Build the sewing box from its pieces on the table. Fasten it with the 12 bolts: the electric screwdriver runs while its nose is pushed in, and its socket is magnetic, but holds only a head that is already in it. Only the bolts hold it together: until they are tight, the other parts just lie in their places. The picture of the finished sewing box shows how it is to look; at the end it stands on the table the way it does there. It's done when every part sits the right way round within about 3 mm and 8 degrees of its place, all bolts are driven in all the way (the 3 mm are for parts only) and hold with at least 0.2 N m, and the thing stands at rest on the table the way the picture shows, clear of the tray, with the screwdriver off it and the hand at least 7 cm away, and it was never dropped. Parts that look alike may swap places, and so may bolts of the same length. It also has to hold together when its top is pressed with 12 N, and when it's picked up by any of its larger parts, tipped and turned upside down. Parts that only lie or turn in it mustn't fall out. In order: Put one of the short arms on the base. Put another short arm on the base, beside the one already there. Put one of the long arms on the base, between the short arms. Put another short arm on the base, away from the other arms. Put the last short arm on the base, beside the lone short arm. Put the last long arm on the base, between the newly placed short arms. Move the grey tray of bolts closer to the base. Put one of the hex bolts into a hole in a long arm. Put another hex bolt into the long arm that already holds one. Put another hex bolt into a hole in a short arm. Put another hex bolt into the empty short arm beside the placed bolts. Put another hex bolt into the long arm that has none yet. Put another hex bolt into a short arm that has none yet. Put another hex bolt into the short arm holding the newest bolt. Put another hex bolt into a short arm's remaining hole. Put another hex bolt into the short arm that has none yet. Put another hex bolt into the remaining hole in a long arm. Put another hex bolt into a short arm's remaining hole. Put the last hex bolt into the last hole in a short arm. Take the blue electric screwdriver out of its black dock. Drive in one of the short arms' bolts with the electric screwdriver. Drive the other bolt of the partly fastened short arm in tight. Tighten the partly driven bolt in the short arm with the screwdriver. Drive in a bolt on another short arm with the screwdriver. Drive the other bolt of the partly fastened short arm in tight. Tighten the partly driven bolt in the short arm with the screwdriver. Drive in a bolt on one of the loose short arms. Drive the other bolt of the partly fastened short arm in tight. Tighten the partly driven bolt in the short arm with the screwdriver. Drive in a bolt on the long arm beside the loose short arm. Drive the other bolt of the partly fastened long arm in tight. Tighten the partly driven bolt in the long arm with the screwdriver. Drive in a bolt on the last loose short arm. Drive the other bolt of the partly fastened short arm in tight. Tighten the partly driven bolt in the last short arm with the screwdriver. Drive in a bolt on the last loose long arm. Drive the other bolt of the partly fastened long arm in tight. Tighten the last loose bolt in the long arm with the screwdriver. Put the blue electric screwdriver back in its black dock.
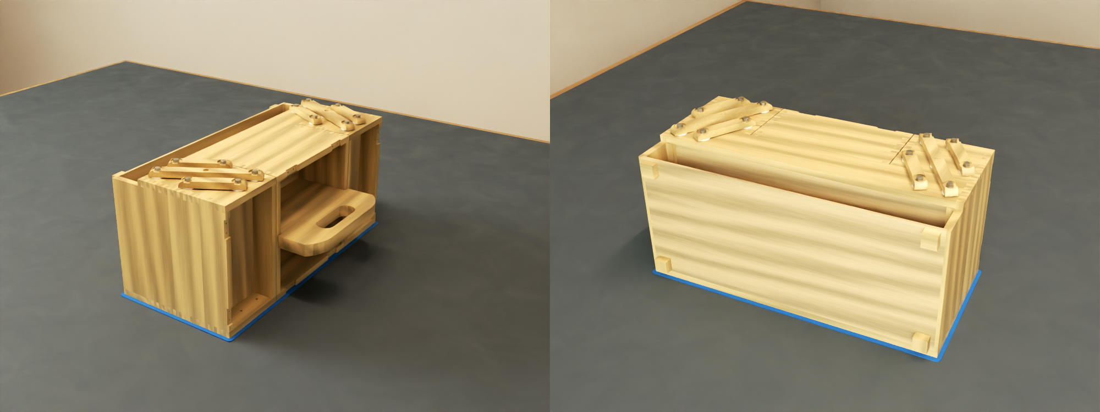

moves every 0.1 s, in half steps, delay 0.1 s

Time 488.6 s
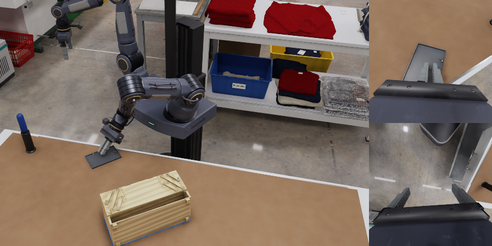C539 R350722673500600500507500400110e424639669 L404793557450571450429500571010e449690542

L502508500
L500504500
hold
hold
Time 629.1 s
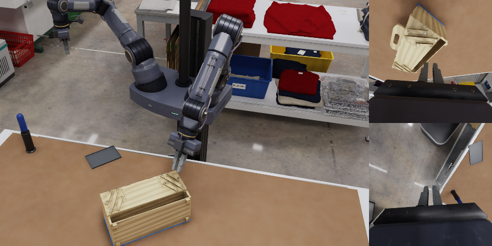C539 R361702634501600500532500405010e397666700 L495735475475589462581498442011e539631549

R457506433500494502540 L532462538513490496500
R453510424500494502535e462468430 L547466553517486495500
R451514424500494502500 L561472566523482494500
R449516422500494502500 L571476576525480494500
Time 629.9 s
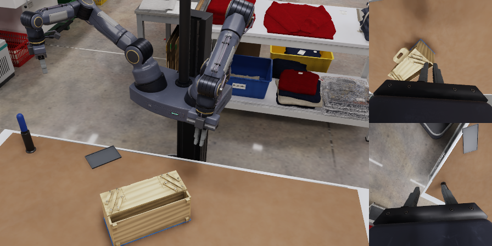C539 R341709603500600500540500408056e380660673 L517723500489598484593504463011e551623568

R451534422500494500500 L565494579523480488500
R455536425500494500500e462544416 L553494565518484489500
R456542421500492502500 L546496551516486493500
R457548423498492502500 L531498532509492496500
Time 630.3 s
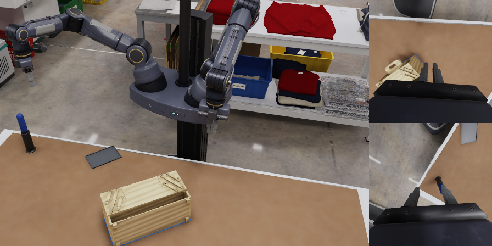C539 R329717585501600501545500411056e368671651 L530722516498600498597502478011e559622578

R458552429498494502500 L517498517505496497500
R462558440500494502500
R465564445500494502500e488552431
R473562458500494502500 L502500502502500500500
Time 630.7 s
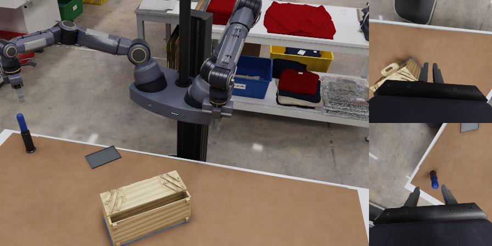C539 R320729571500600500549500413056e365680634 L532722518499600500598501479011e560622579

R483558472
R492542486
R499528494
R500516498
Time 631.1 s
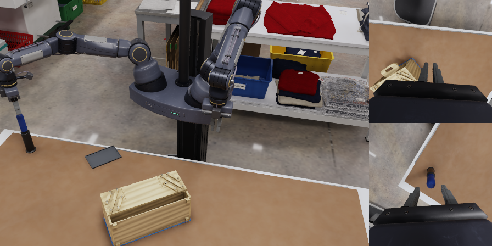C539 R317739567500600500550500413056e364685629 L532722518499600501598501479011e559622579

R502508502
hold
hold
R502498500500498500500
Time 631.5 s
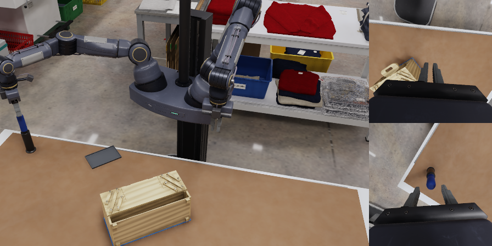C539 R317740567500600500550500413056e364686630 L532722518499600501598501479011e559622579

hold
R504498501
hold
hold
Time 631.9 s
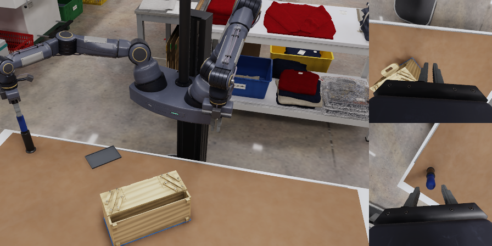C539 R317740567500600500551500414056e364686630 L532722518499600501598501479011e559622579

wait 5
R502502500
R502506500
R504520501
R504536501
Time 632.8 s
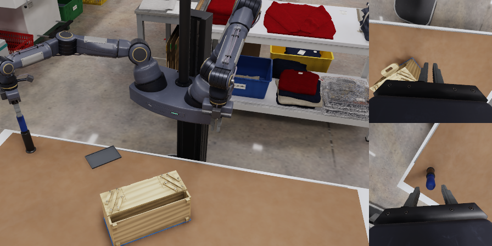C539 R317741567500600500551500414056e364687630 L532722518499600501598501479011e559622579

R504548501e495532503
R502550500498502500500
R502554502
R502552502500500500500
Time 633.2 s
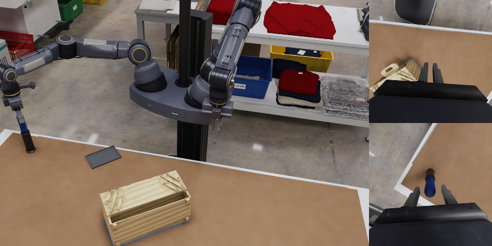C539 R317752567500600499550500413056e363693631 L532722518499600501598501479011e560622579

R504546501
R502536500
R502524502
R502510502
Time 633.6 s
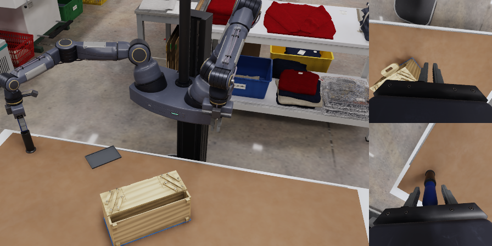C539 R318762567500600500550500414056e363697631 L532722518499600501598501479011e560622579

R502502500
hold
hold
R502498500500500500460
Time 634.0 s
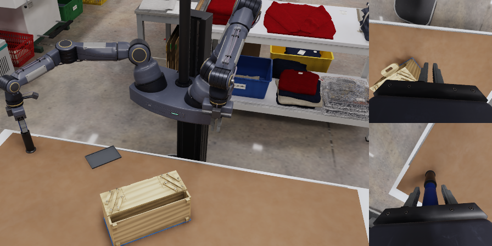C539 R318763567500600500550500414056e363697630 L532722518499600501598501479011e560622579

R504498503500500500460
R504498503500500500460
R502496502500500500460
R502496500500500500463
R502498500
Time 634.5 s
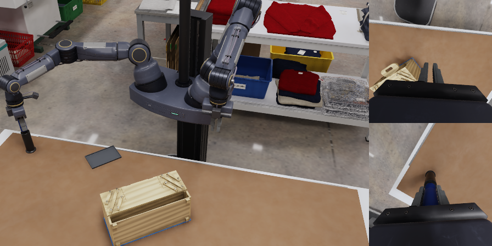C539 R318763567500600500550500414030e363697631 L532722518499600501598501479011e560622579

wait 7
R502496500
R502492500
R502482500
R502468500
R502454500e502486500
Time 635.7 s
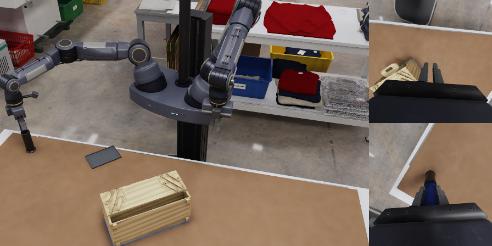C539 R318761567500600500550500414030e363696631 L532722518499600501598501479011e560622579

R502440500
R502432500
R502428500
R504428501
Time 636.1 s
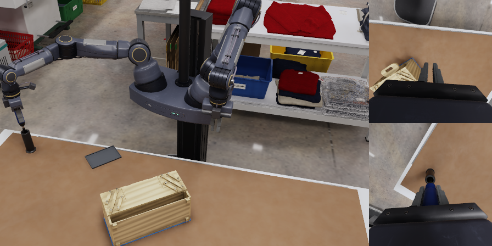C539 R318747566500600500550500414030e364689630 L532722518499600501598501479011e559622579

R501428504
R503426505e507472495
R506424503500502500500
R507418505
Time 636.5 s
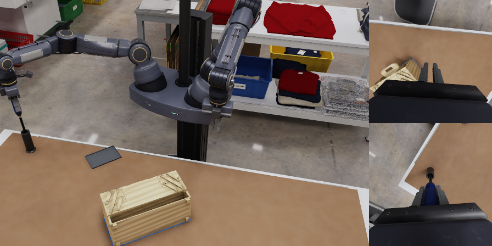C539 R318732567500600500550500413030e365683629 L532722518499600501598501479011e559622579

R510414512500504502500
R513410521500506502500
R519408528500508500500e512460512
R524410535500508500500
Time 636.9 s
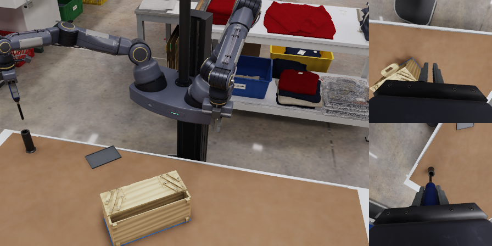C539 R320714570500600500546500411030e368673631 L532722518499600501598501479011e559622579

R529420542500506500500e520444536
R529432544500506500500e525434541
R525450541
R521466532500504500500
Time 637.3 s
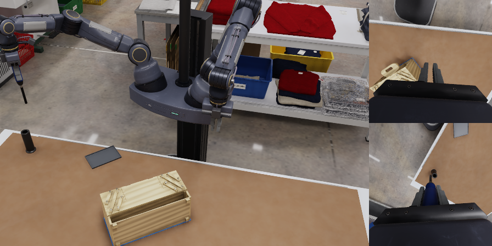C539 R325701578499600500543500410030e371664637 L532722518499600501598501479011e560622579

R515482519
R508490510
hold
hold
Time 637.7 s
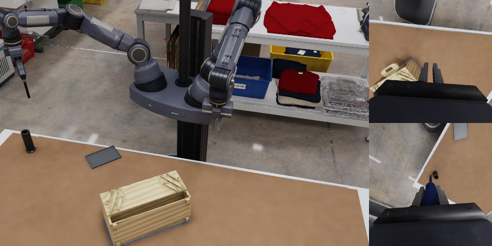C539 R327698581499600500542500409030e373659642 L532722518499600501598501479011e559622579

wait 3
B500500504
B500499512
B499498522
B499497531
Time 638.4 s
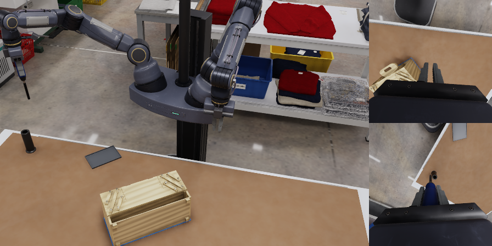C539 R329698576499600500545500411030e373659638 L536722519499600501598501483011e561622581

B499497541
B499496549
B499495557
B499494563
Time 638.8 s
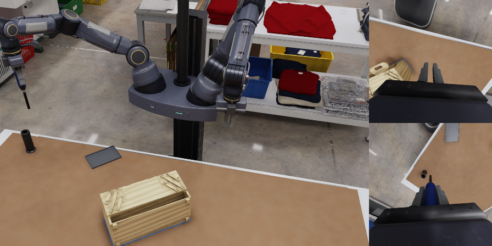C539 R337698554500600500557500418030e372659622 L550722527499600501600501496011e566622592

B499494570
B499494574
B499494577
B498493582
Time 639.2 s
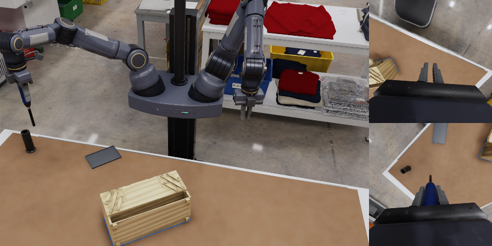C539 R352698527500600500571500429030e373659603 L566722540499600501599501515011e570622604

B498493581
B499493583
B499493581
B499493582
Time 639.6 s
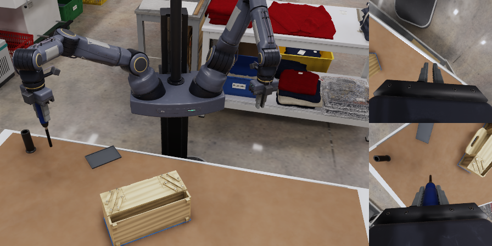C539 R384698493500600500587500452030e385659569 L586722564499600500591501541011e572622629

B499494578
B499494573
B498494570
B498495562
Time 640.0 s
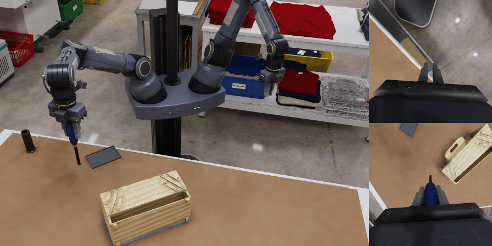C539 R415698473500600500596500472030e399659548 L597722586499600500580501560011e569622647

B499496556
B499496547
B499496540
B500497530
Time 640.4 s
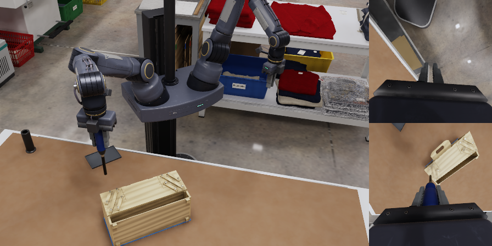C539 R437698464500600499599500486030e411659535 L601722602499600500570501571011e565622658

B500499522
B500500512
hold
hold
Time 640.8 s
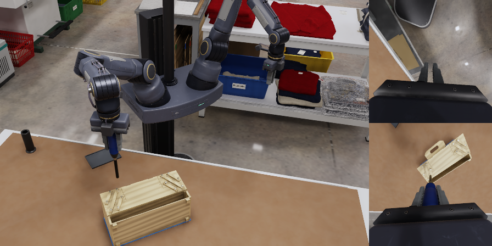C539 R445697462500600499600500490030e415659532 L602722607499600500567501574011e563622661

hold
hold
hold
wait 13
R500498500
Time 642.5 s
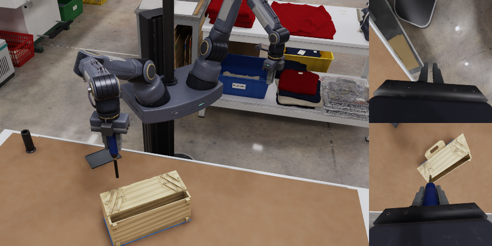C539 R444698462500600499600500490030e415659532 L602722607499600500567501574011e563622661

R501502494
R501514484
R499528473
R496546465
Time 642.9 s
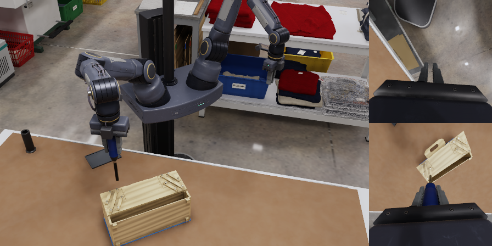C539 R444700459500600500600500490030e416661530 L602722607499600500567501574011e563622661

R495560460
R498566467
R498568475
R499552486e496534487
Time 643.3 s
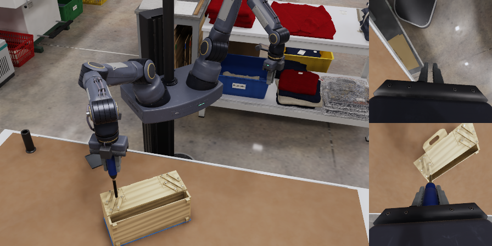C539 R444715451500600500600500490030e419669524 L602722607499600500567501574011e563622661

R499536494
R500518500
R500506502
R500498502
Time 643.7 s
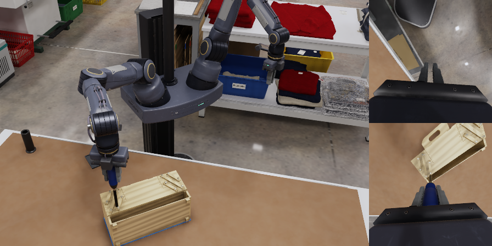C539 R443721449500600499600500490030e418673523 L602722607499600500567501574011e563621661

hold
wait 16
R504496509
R509498516
R518500526500498500500
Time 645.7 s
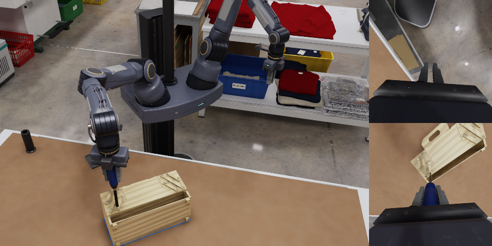C539 R444721450500600499599500490030e417672524 L602722607499600500567501574011e563621661

R527502531502498498500
R524510527
R513520517
R506522509
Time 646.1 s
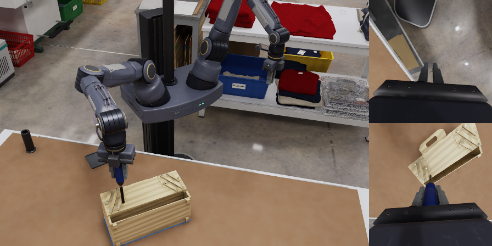C539 R449724455500600500600500491030e415672525 L602722607499600500567501574011e563621661

R501518506
R499512504
R500508502
R502502502
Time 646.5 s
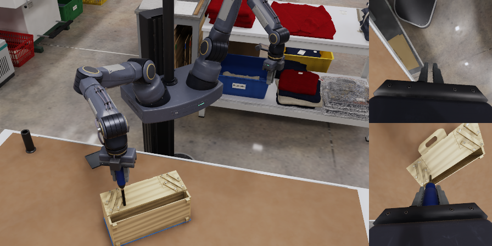C539 R449728455501600500600500491030e414673525 L602722607499600500567501574011e563621661

R502500502
hold
hold
hold
hold
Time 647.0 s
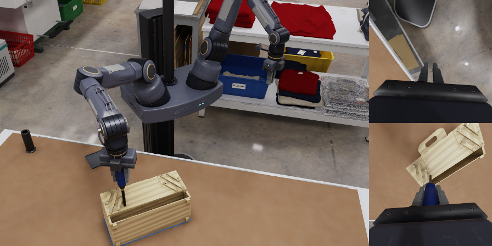C539 R449728455500600500600500491030e414673525 L602722607499600500567501574011e563621661

hold
R499498504
R499494504
R499486504
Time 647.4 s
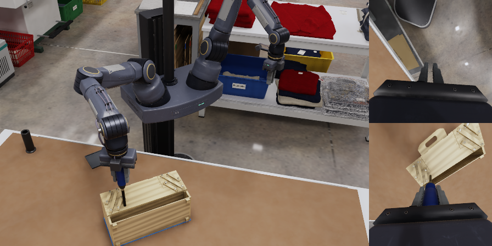C539 R449728455500600500600500491030e414673526 L602722607499600500567501574011e563621661

R500472502
R499464504e506494501
R493468507501500496500
R483476513502500490500
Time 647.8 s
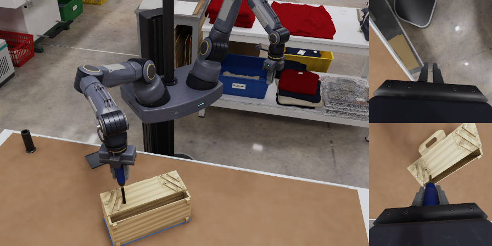C539 R449723456501600501600499491030e414672526 L602722607499600500567501574011e563622661

R468486521503500484500
R460494527504500478500
R460500527504500476500
R467504523504500480500
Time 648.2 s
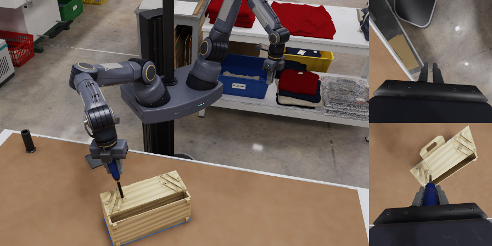C539 R443721459511599502599489491030e408671530 L602722607499600500567501574011e563622661

R481510515
R495510507501500496500
R499506504
R500502502
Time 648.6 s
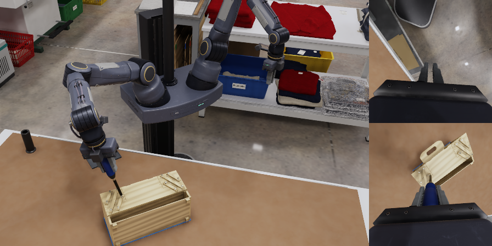C539 R439723462520598504598480491030e402673534 L602722607499600500567501574011e563622661

hold
hold
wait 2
R499498504
R499500504
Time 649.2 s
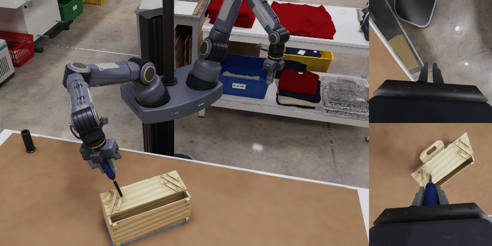C539 R438724462521598504598480491030e402673534 L602722607499600500567501574011e563622661

R499502504
R501502504
R501502504
hold
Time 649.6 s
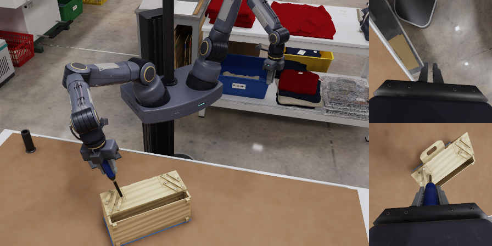C539 R438725462520598504598480491030e401674534 L602722607499600500567501574011e563622661

R501498504500500502500
R508496503499500508500
R511496504498500512500e509494496
R515494505497500514500
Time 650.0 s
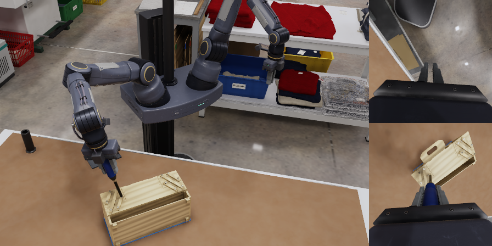C539 R440725462516599503598484491030e402673533 L602722607499600500567501574011e563622661

R515494507497500516500
R517494507497500516500
R515496507497500516500
R513498504498500512500
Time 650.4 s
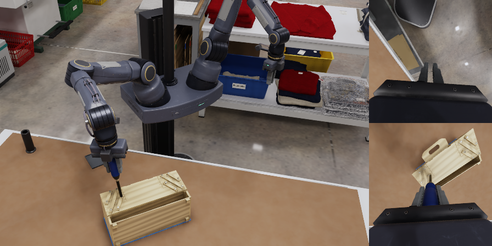C539 R443724463505600501599495491030e405669533 L602722607499600500567501574011e563622661

R509498504498496510500
R506498503499462504500
R501500504500422502500e499514494
R500500502500400500500
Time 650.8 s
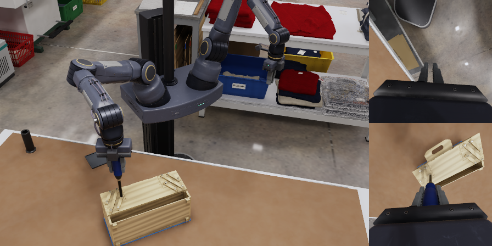C539 R445724463501600500598499518030e407670532 L602722607499600500567501574011e563622661

R499500504500404502500
R500498502500472502500e501506496
R502496502500550500500
R502496502500594500500
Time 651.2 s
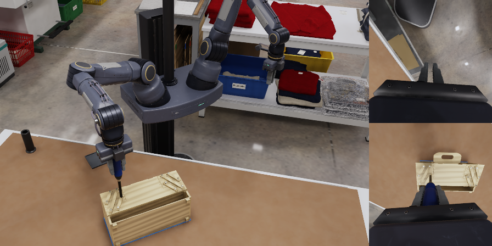C539 R445725463500600500592500538030e406671531 L602722607499600500567501574011e563622661

R501496504500604500500e506488503
R501496504500604500500
R500496502500604498500e504490503
R500496502500604498500
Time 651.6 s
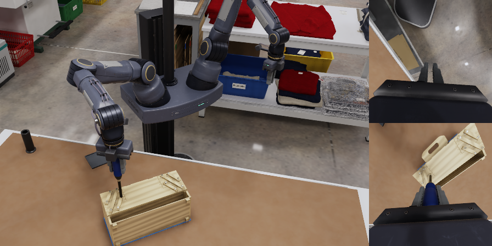C539 R445725463500600500593500464030e407668532 L602722607499600500567501574011e563622661

R501496504500596500500
R501496504500530500500e502498500
R501496504500448500500
R498498502500406500500
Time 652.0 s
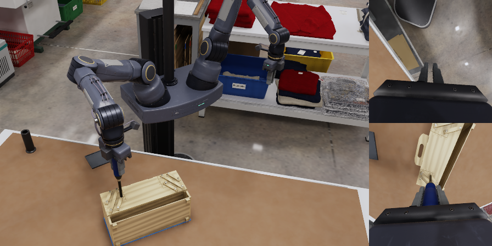C539 R445725463501600500584500446030e408667532 L602722607499600500567501574011e563622661

R500498502500402500500e495518493
R499498504500436500500
R499498504500474500500
hold
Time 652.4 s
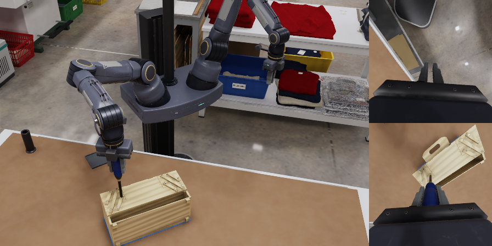C539 R445725463501600501600500490030e407669532 L602722607499600500567501574011e563622661

hold
hold
hold
hold
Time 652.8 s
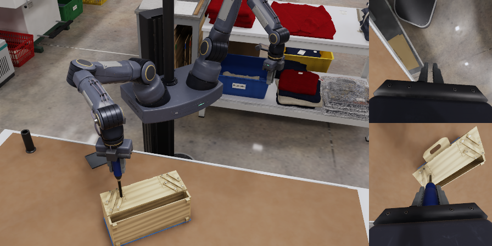C539 R445725463500600501600500491030e407669532 L602722607499600500567501574011e563622661

hold
hold
hold
hold
